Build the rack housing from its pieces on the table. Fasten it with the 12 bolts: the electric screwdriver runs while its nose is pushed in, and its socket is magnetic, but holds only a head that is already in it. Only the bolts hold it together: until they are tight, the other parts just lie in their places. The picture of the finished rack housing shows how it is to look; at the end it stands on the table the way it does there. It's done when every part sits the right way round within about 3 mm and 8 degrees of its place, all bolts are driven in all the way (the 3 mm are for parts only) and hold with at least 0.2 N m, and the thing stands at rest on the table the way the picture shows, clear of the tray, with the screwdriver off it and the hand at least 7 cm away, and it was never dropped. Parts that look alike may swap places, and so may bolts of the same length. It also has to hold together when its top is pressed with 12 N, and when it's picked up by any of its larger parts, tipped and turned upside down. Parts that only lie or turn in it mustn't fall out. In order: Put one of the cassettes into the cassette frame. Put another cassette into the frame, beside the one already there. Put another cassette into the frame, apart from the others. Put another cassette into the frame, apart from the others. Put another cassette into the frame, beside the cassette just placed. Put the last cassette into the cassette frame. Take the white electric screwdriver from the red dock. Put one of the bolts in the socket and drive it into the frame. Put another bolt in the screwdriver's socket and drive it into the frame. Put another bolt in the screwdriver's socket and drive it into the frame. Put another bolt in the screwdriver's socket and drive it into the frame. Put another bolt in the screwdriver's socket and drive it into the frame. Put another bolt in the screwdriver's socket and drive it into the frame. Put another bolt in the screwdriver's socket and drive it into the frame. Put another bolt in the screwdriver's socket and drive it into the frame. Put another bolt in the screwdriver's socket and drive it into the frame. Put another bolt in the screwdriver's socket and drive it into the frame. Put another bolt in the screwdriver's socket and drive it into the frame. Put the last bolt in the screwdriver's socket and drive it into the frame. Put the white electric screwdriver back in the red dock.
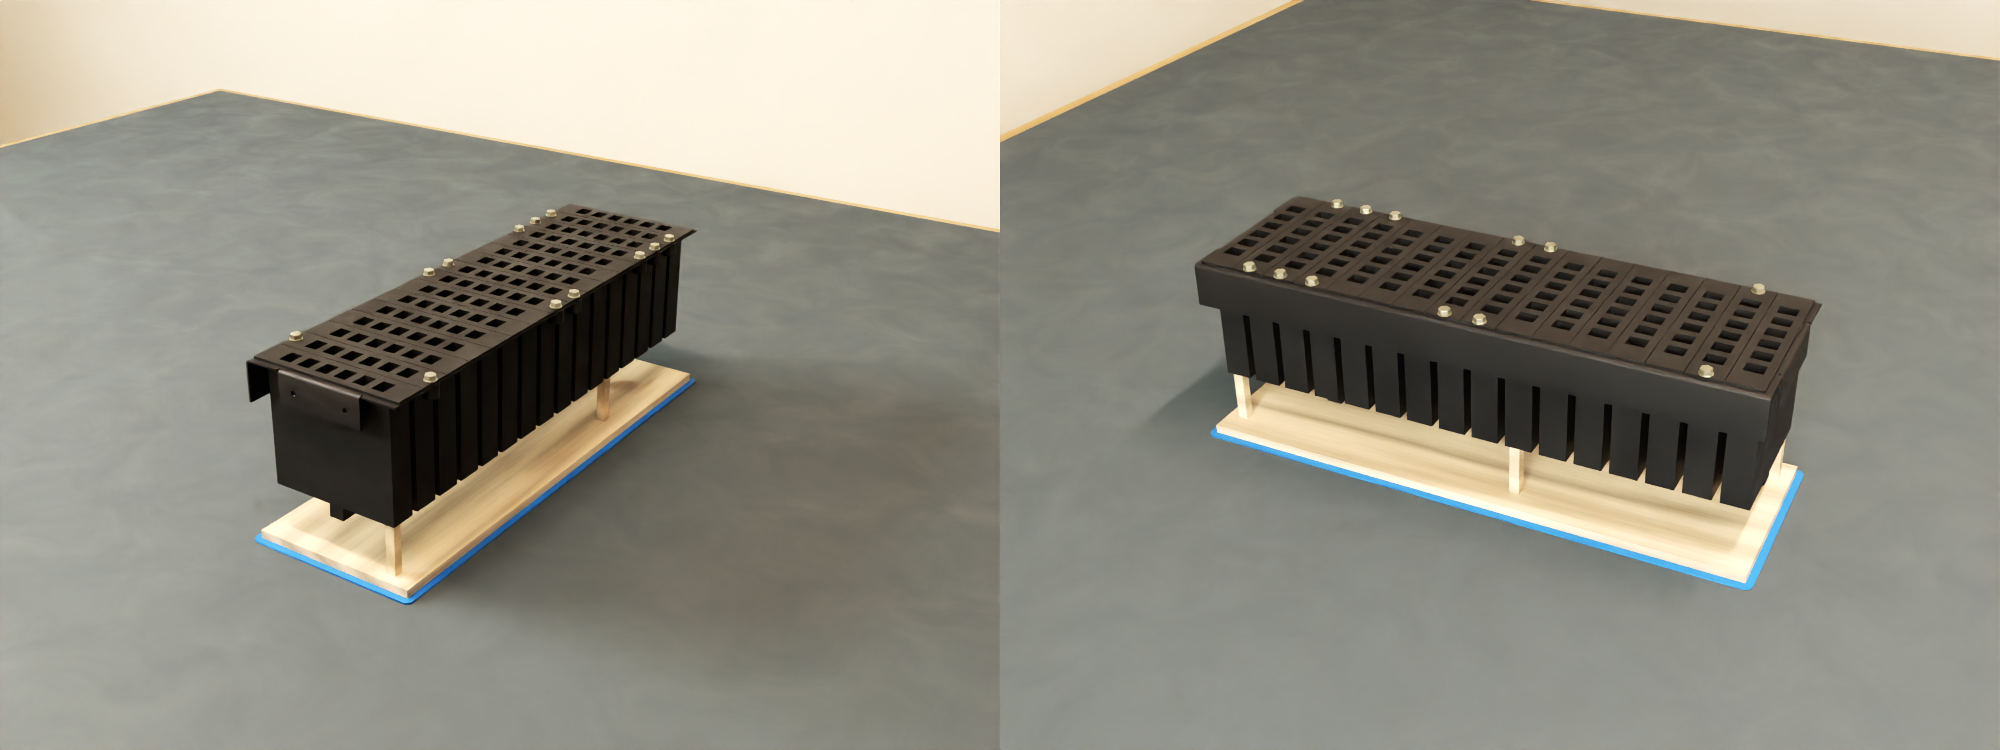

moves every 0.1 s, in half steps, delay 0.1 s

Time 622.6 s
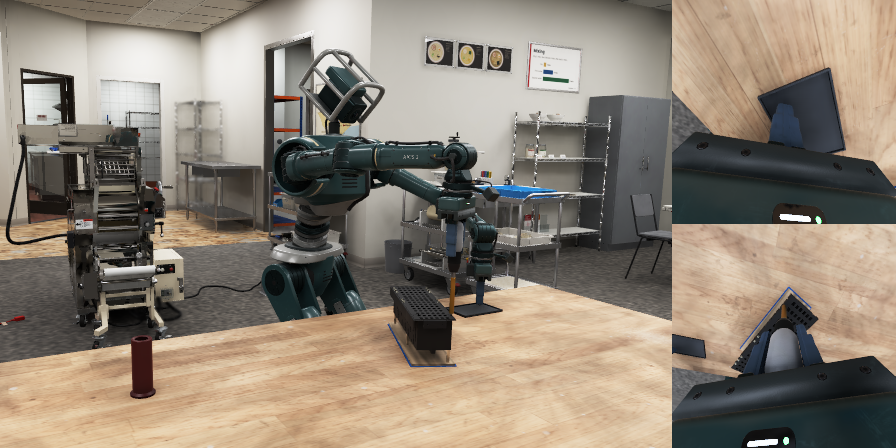C508 R568562581499600499447499415035e510510628 L612621697499600499489498401000e600551770

L499498496
L496492498500500500514
L490486501500500500509
L487486504
L487492504
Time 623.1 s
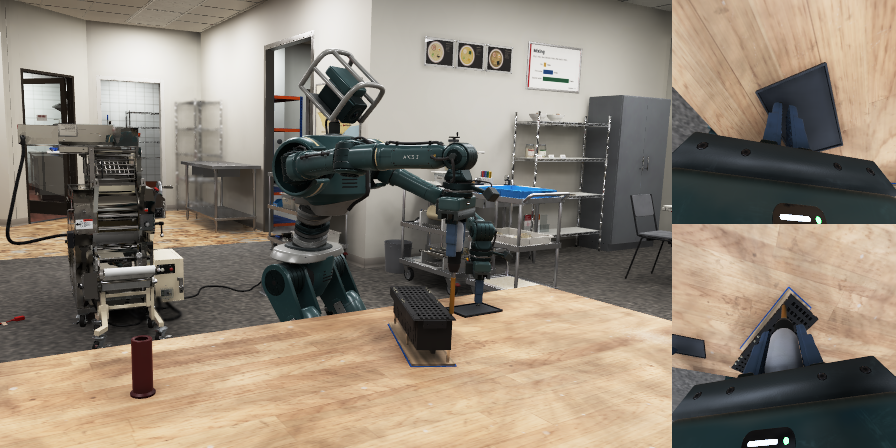C508 R568562581499600499447499415035e510510628 L610619697499600499489499401008e600551769

L492496503
hold
hold
L500500500
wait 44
L500500500500494500500
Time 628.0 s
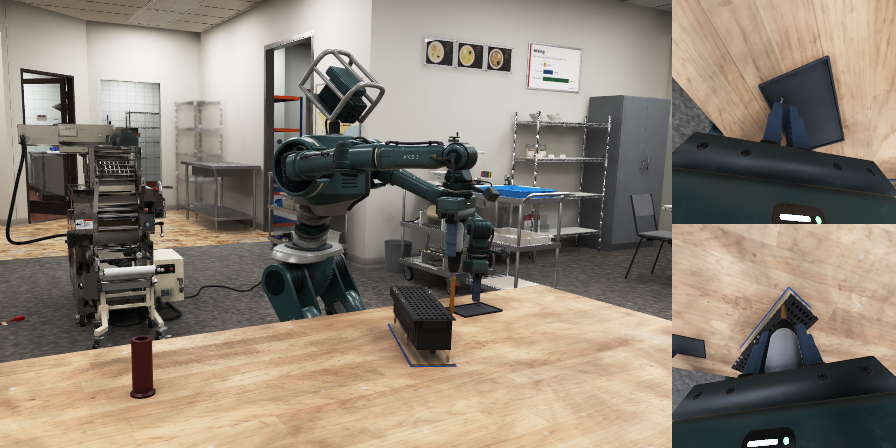C508 R568562581499600499447499415035e510510628 L609618697499600499489499401008e600551770

R500500500 L500498500500482500500
R500502500 L502498500500464500500
R498504500 L502496500500438500500
R498506500 L504496501500420500500e500504502
R500510500e496498499 L504496501500410500500
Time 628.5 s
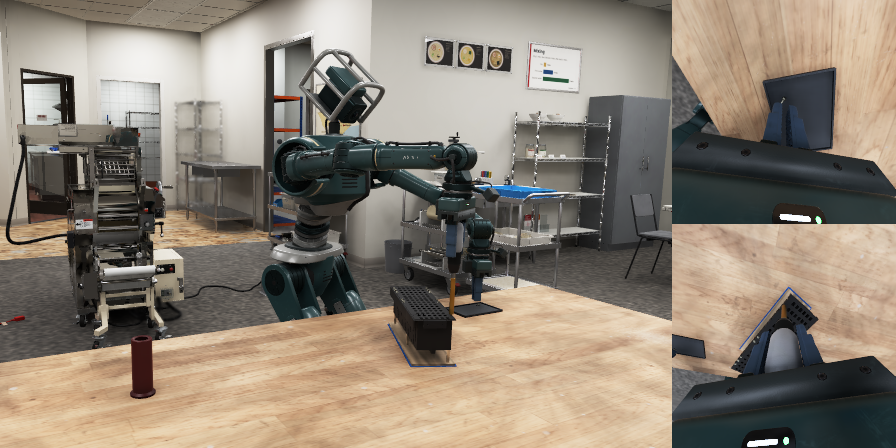C508 R568562581499600499447499415035e509510628 L609618697500600499518499402008e600552771

R500512500500500500500 L504496501500406500500
R500512500 L504496501500408500500
R500514500 L504496501502408500500
L506494501502408500500
L504496501500408500500
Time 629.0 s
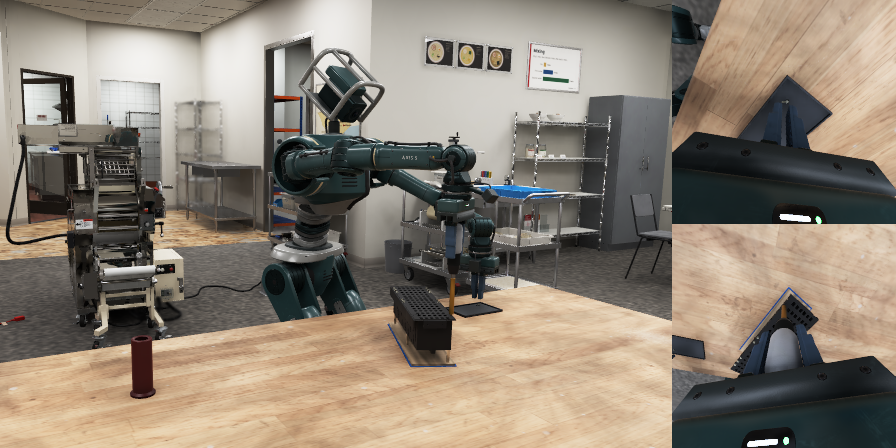C508 R568563582500600499447499415035e509509627 L610616697501600499587499450008e599553771

L502496498500408500500
R500512500 L502496498500408500500
L504496501500408500500e498510500
L506496501500408500500
R500512500 L506496501500408500500
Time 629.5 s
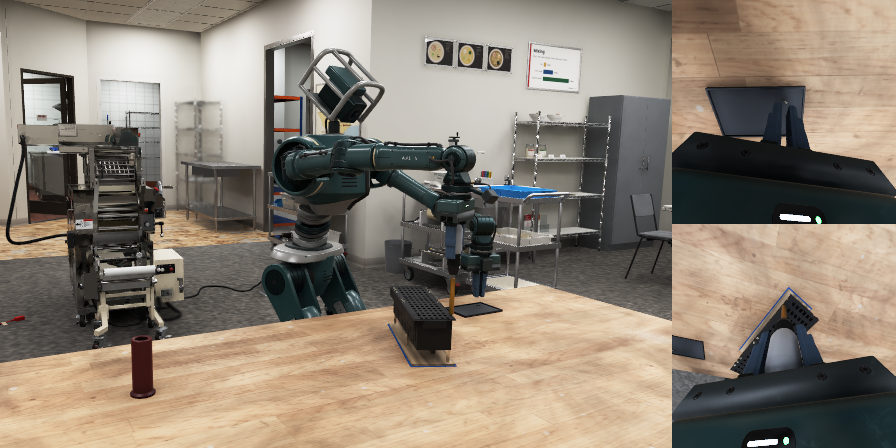C508 R568563582500600499447499415035e508510627 L611615697501600500594499535008e597557771

L504496499500410500500
L504498501500412500500
R500512498 L504504499500422500500
L502514498500444502500
R500514500 L500518500500468500500e496506499
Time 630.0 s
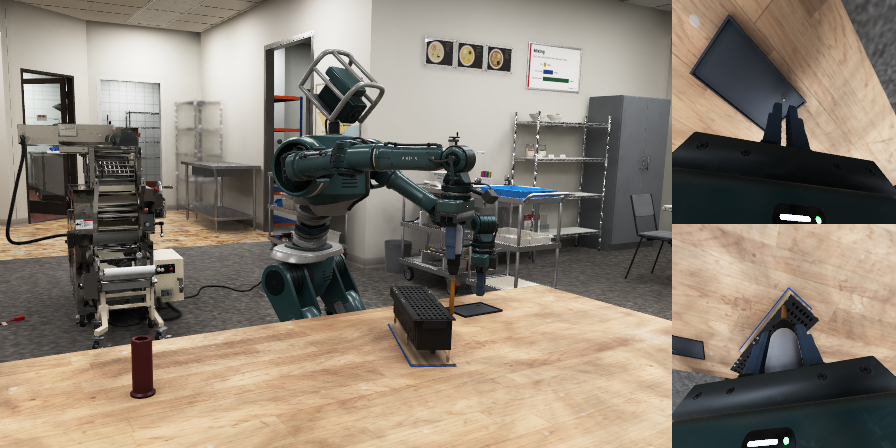C508 R568563582500600499447499415035e509510627 L613614697501600501538499593008e595561770

L500518500500486500500
L502512500
hold
L500502498
hold
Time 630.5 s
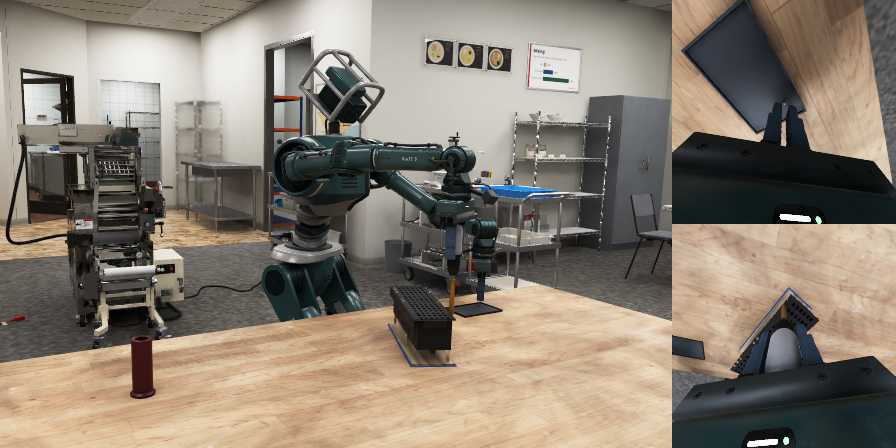C508 R568563582500600499447499415035e508510627 L613618697500600501523499597008e594562770

R500514500
hold
hold
hold
hold
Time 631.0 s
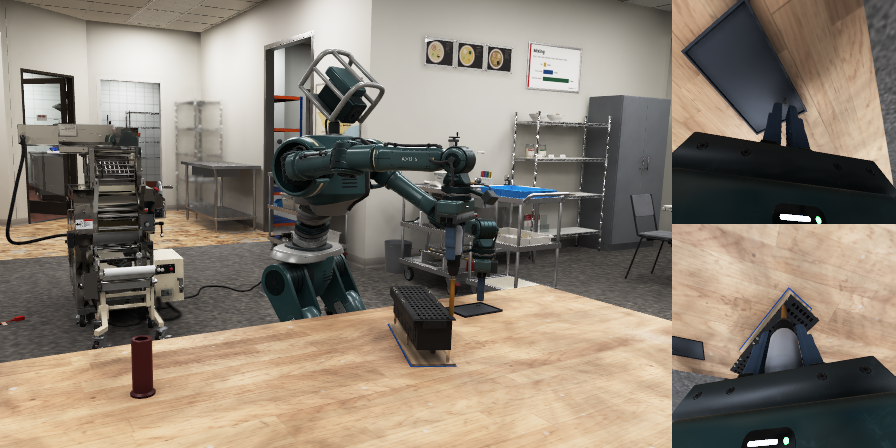C508 R568563582500600499447499415035e508510627 L613618697500600501524500597008e594562770

hold
hold
hold
hold
hold
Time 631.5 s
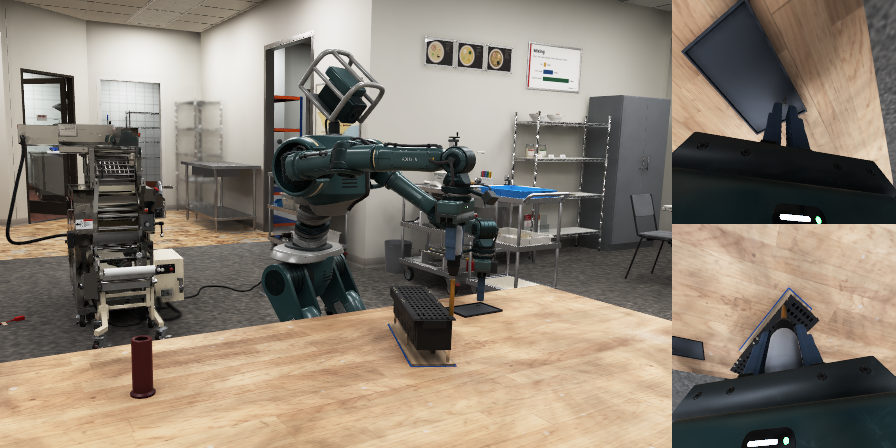C508 R568564582500600499447499415035e508510627 L613618697500600501524499597008e594562770

hold
hold
hold
hold
hold
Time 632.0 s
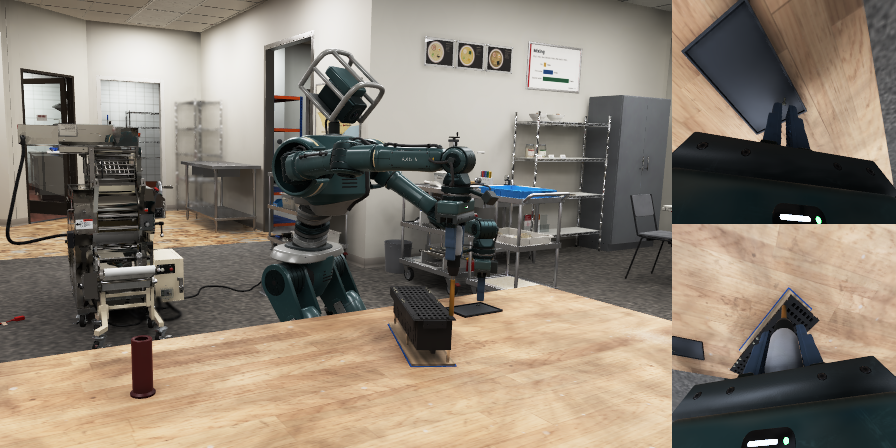C508 R568564582500600499447499415035e508510627 L613618697500600501524499597008e594562770

hold
hold
hold
hold
hold
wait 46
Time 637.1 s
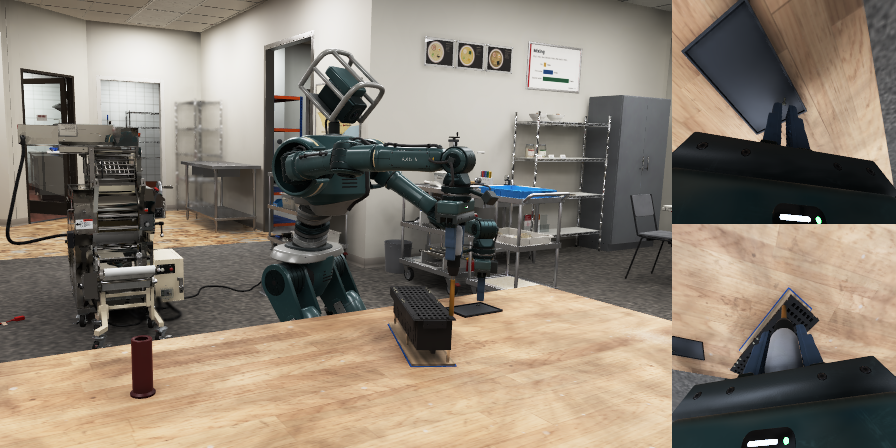C508 R568564582500600499447499415035e508510627 L613618697500600501524499597008e594562770

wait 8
R500508500 L500500500500506500503
R500504500 L500500500500516500500
R500496500 L500500500502534500500
R502486500 L500498500502562500500
R502480500 L498496500500580500500
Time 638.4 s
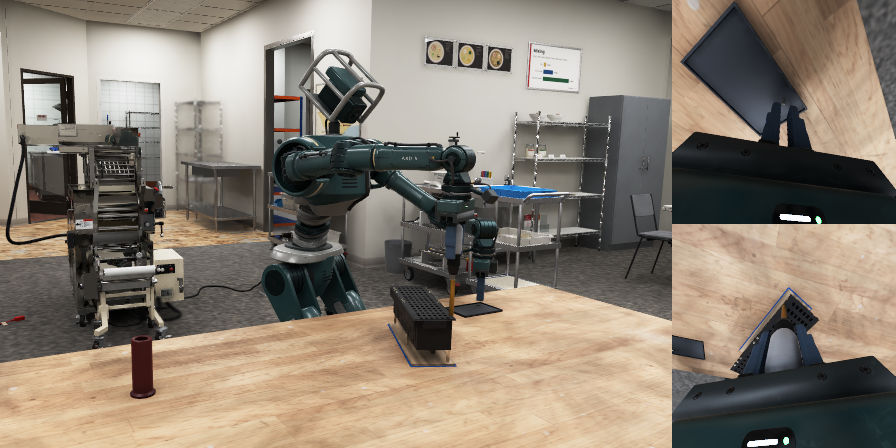C508 R568563582500600499447499415035e508510627 L613618697500600501537499593011e594561770

R500474500 L498494500498588500500
R500482500 L498494500500592500500
R500492500 L498496500500594500500e514480502
L498496500500594500500
L498494502500594500500
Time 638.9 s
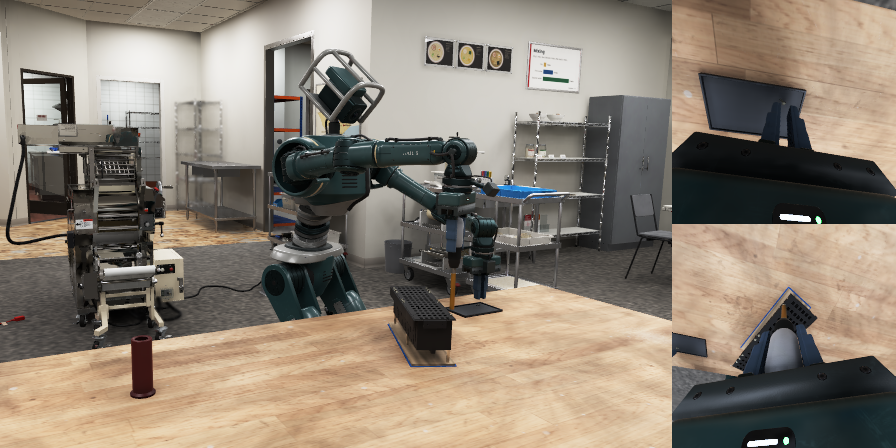C508 R568559581499600499447499415035e510508628 L612617697501600500594499535011e597557771

L498494502500594500500
L498496502500596500500
L498496500500596500500
L498496500500594500500
L498496500500592500500
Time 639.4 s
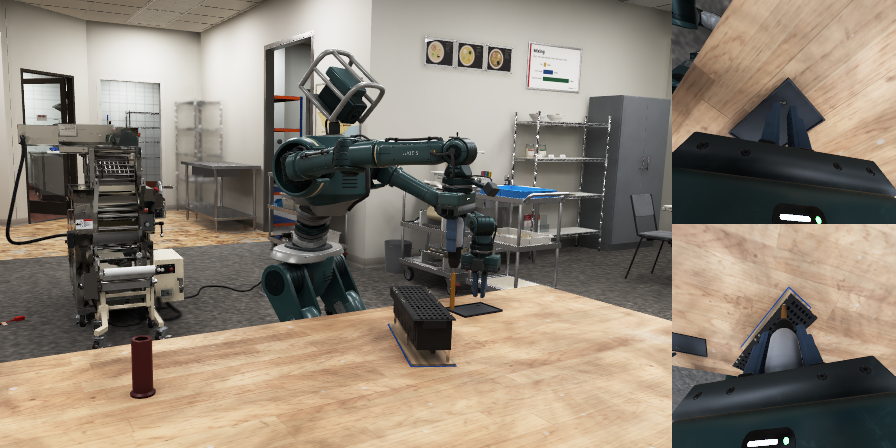C508 R568559581499600499447499415035e510508628 L611615697501600499585499448011e599553771

L498494500500594500500e510480501
L498496502500594500500
L498498500500590500500
L496502499500578500500
L498510500500558500500
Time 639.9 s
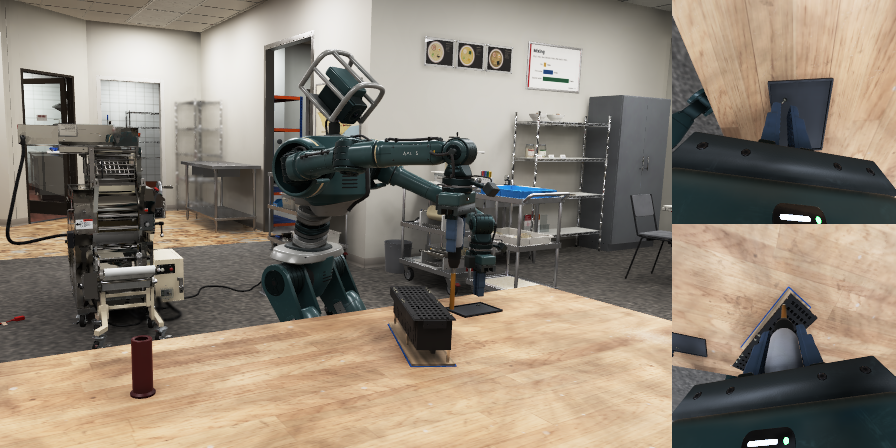C508 R568559581499600499447499415035e510508628 L611614698500600499514499401011e601549772

L500516500500538500500
L500518500500518500500
L500514500
hold
hold
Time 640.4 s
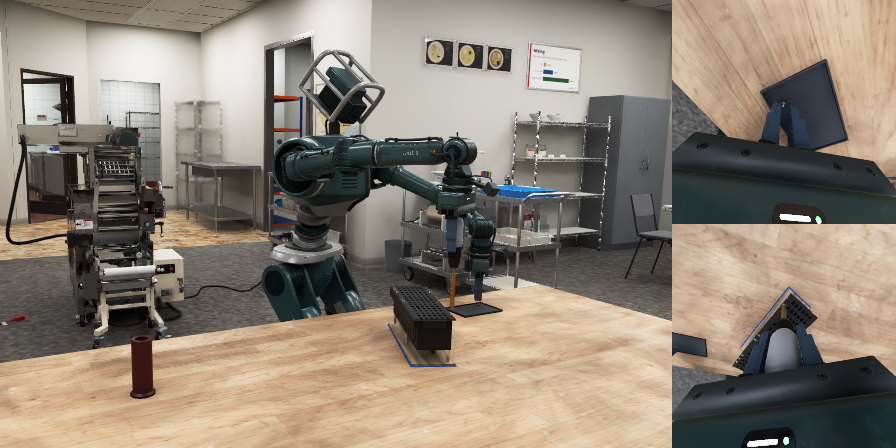C508 R568559581499600499447499415035e510508628 L611618698500600499483499401011e601550771

hold
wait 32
L500504500
L502508502500498502500
L502514502500496502500
L502516500500496500500
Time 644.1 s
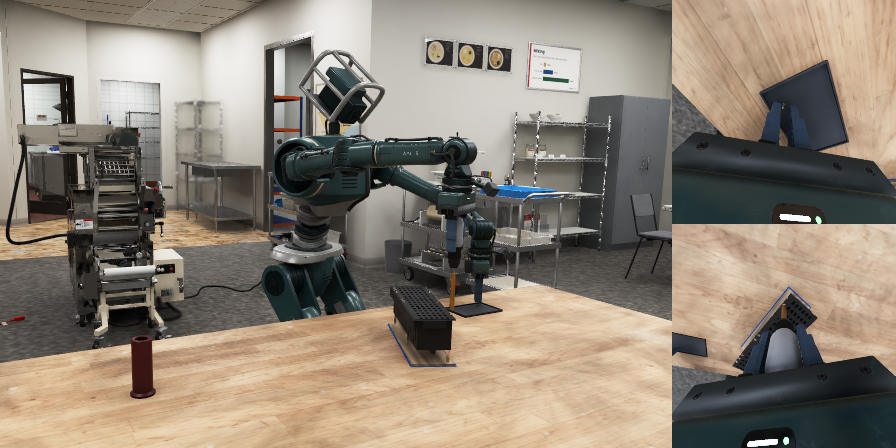C508 R568559581499600499447499415035e510508628 L611619698499600499484499401011e601551771

L500514500
L500512500500498500500
L500508500
L500504500
hold
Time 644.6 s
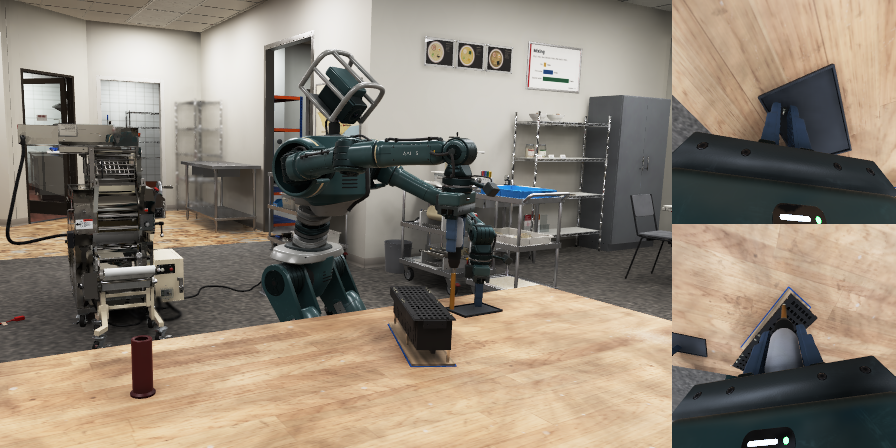C508 R568559581499600499447499415035e510508628 L611623698499600499486499401011e600552770

L500502500500500500497
hold
L500502500500500500497
hold
hold
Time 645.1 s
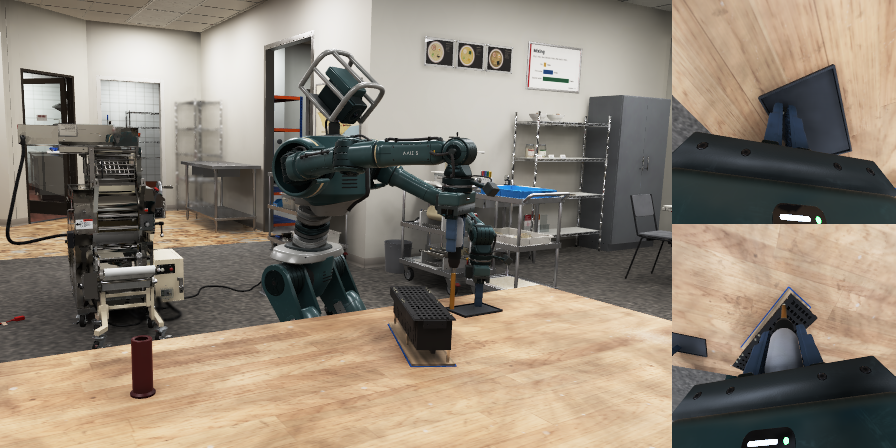C508 R568559582499600499447499415035e510508628 L611623698499600499486499401006e600552770

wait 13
L500498500
L500496500
L502494498498502500500
L503492494498504500500
L503496494500504500500
L503504494
L502508496500502500500
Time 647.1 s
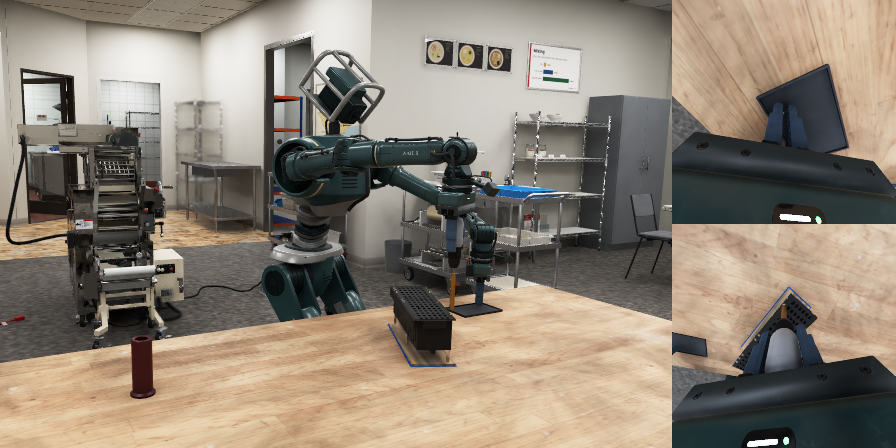C508 R568559581499600499447499415035e510508628 L611621697499600499484498401006e600552770

L500506498500502500505
hold
hold
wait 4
L500500502
L498498502
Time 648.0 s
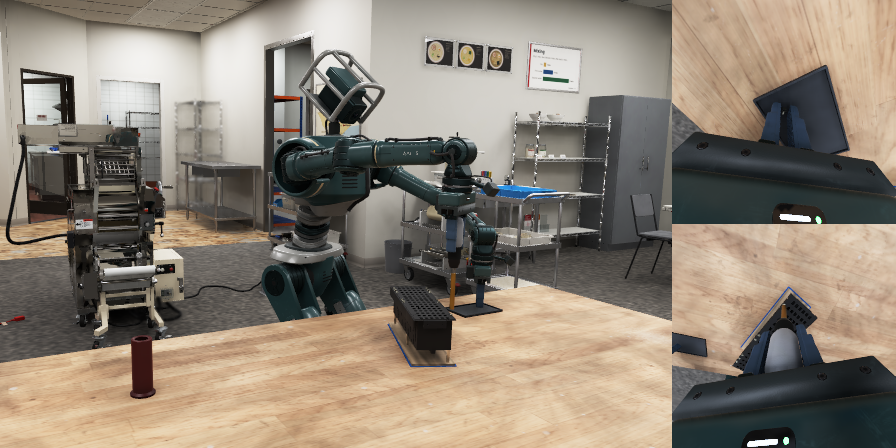C508 R568559581499600499447499415035e510508628 L612623697499600499483499401011e599552769

L494496501
L490496503
L490496503
L492498501
hold
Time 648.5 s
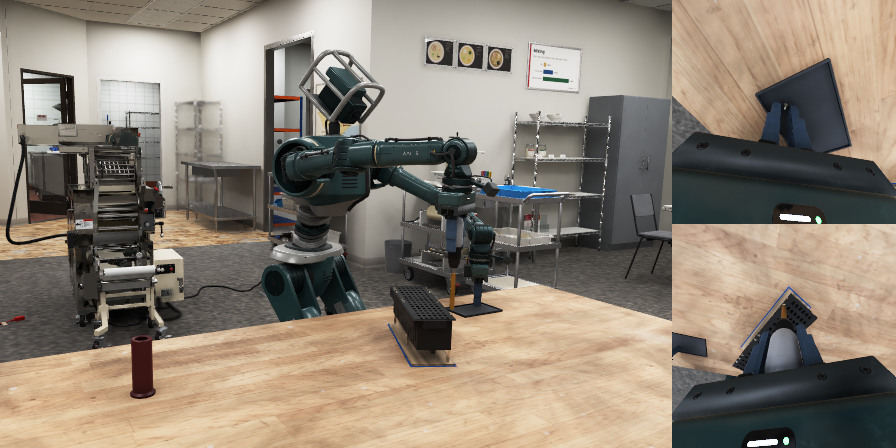C508 R568559581499600499447499415035e510508628 L610622697499600499483499401011e600552770

hold
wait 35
L500502500
L500504500500502500500
hold
L500504500
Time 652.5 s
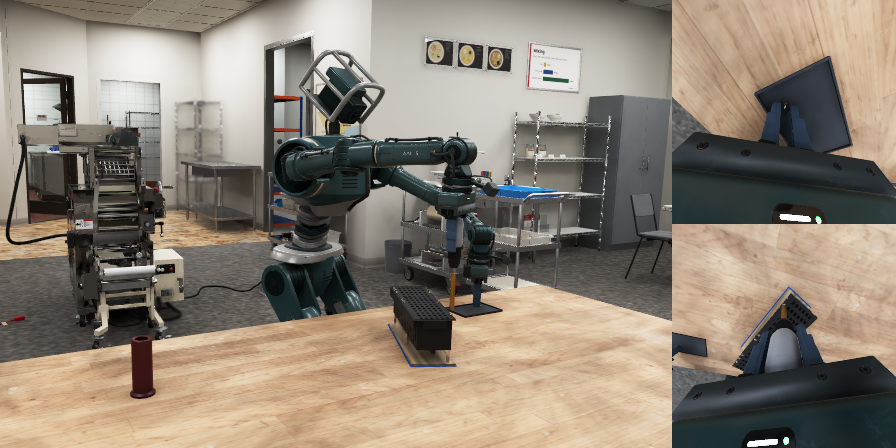C508 R568559581499600499447499415035e510508628 L610622697499600499482499402011e600552770

hold
hold
L500502500500500500497
L500502500500500500507
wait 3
L498502500500500500497
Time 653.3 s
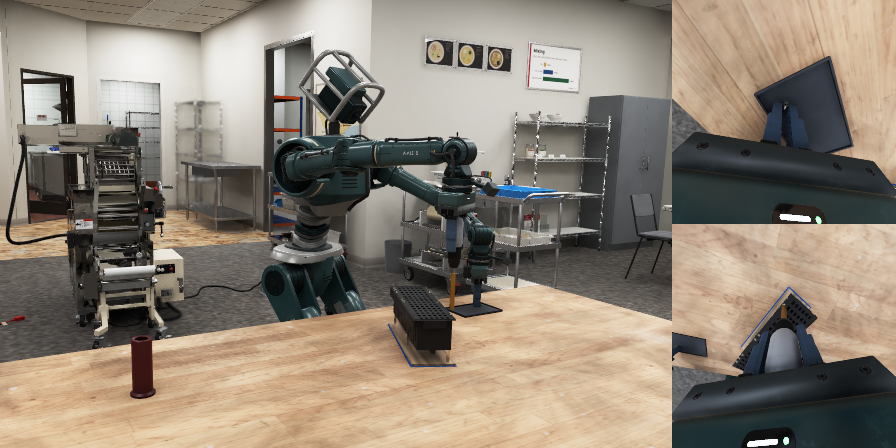C508 R568559582499600499447499415035e510508628 L610623697499600499482499402008e599552770

hold
hold
L500502500500500500497
hold
hold
